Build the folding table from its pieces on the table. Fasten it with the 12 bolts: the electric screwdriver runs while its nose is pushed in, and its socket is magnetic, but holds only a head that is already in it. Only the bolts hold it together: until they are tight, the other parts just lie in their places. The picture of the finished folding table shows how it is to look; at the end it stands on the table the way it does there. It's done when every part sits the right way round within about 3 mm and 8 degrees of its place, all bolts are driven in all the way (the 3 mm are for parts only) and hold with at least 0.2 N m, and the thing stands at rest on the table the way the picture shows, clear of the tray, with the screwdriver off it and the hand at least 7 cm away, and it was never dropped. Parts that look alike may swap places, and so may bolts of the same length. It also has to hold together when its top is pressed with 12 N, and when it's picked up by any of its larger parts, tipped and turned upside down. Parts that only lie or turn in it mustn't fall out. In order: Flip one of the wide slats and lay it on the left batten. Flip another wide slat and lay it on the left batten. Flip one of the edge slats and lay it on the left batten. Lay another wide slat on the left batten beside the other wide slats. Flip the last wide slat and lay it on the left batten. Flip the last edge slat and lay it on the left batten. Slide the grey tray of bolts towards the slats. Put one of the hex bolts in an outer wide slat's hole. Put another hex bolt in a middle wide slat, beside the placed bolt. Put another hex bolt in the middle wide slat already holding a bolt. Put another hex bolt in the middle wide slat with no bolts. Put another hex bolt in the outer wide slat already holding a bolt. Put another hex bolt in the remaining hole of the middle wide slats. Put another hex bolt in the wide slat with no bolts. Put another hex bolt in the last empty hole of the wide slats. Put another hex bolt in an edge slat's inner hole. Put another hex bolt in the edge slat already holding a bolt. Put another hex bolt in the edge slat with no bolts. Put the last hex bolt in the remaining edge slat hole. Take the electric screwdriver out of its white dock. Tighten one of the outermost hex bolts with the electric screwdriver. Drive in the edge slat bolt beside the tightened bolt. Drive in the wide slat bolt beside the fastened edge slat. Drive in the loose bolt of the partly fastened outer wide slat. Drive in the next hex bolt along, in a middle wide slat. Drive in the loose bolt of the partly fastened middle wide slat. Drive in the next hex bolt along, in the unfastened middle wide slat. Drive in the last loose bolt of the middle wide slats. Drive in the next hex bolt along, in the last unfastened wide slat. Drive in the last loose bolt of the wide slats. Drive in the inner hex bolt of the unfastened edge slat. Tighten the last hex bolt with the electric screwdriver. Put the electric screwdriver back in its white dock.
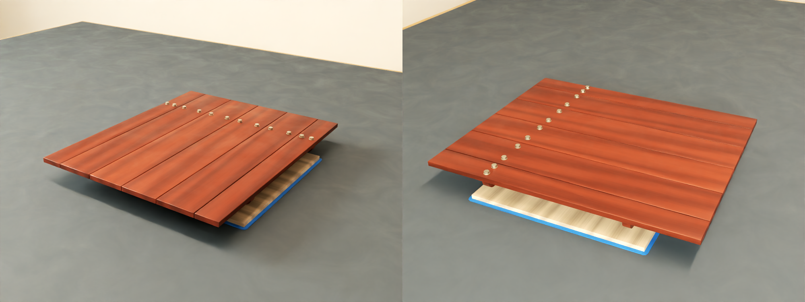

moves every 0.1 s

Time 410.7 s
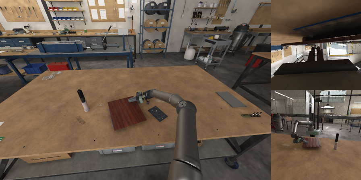C536 R489660424407536497502496400006e569605347

R500500500
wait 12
R500501500
R500503500
hold
R500502501
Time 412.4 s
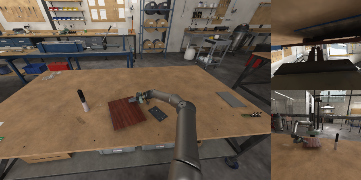C536 R489660424407536497502496400006e569605347

hold
R500502500
R500503500
R500503500
R500502500
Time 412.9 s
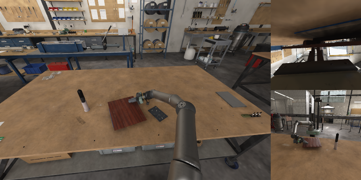C536 R489662424407536497502496400006e569606347

hold
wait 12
R500500500500500500514
R500500500500500500507
hold
hold
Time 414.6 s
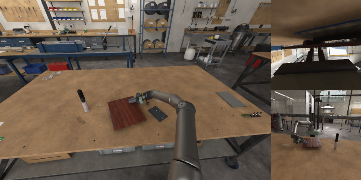C536 R489662424407536497502496400013e569606347

hold
hold
hold
hold
hold
